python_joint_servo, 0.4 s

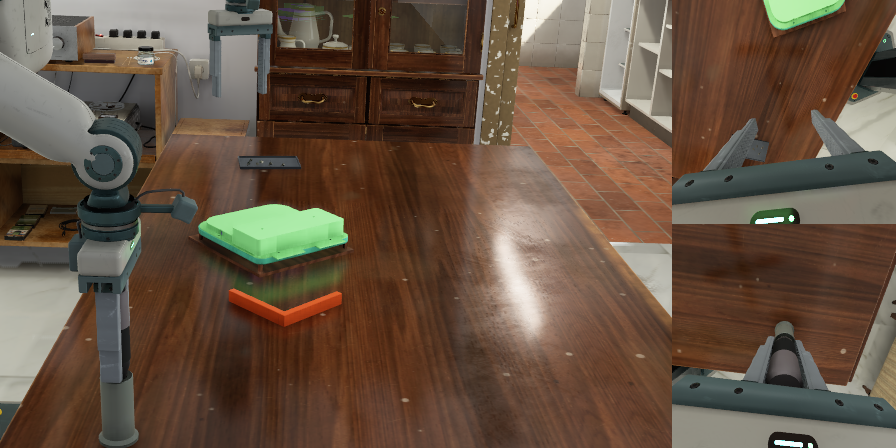R joints 35 96 -67 98 -89 58 5, 364 -687 104, 0 0 -100, -3 -100 0, 35. L joints 84 64 -87 129 -94 89 4, 463 314 233, 0 0 -100, -88 -47 0, 96. Torso joints 765. Base. Camera 558 -1728 654, 6 94 -33, 100 -5 4
right.servo_j([0.616, 1.675, -1.163, 1.714, -1.560, 1.021, 0.084])
right.gripper.move(0.035)
left.servo_j([1.463, 1.111, -1.525, 2.251, -1.642, 1.559, 0.065])
left.gripper.move(0.096)
torso.move(0.765)
base.move(0.000, 0.000, 0.000)

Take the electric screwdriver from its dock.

right.servo_j([0.674, 1.770, -1.062, 1.779, -1.488, 1.169, 0.065])
right.gripper.move(0.025)
left.servo_j([1.463, 1.111, -1.526, 2.252, -1.643, 1.558, 0.065])
